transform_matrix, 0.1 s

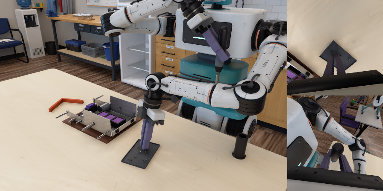R 228 125 363, -17 62 -77, 96 27 0, 30. L 442 -55 26, 17 -7 -98, 39 92 0, 9. Base. Camera 990 442 577, -67 -61 -42, -67 74 -1
right matrix: -0.205 0.964 -0.171 0.228 0.739 0.267 0.619 0.125 0.642 0.001 -0.767 0.363; gripper: 0.030
left matrix: -0.906 0.389 0.168 0.442 0.382 0.921 -0.073 -0.055 -0.184 -0.002 -0.983 0.026; gripper: 0.009
base: 0.000 0.000 0.000

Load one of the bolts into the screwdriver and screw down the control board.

right matrix: -0.206 0.963 -0.172 0.229 0.738 0.268 0.620 0.125 0.643 0.001 -0.766 0.363; gripper: 0.000
left matrix: -0.904 0.393 0.168 0.444 0.385 0.920 -0.074 -0.055 -0.184 -0.002 -0.983 0.021; gripper: 0.010
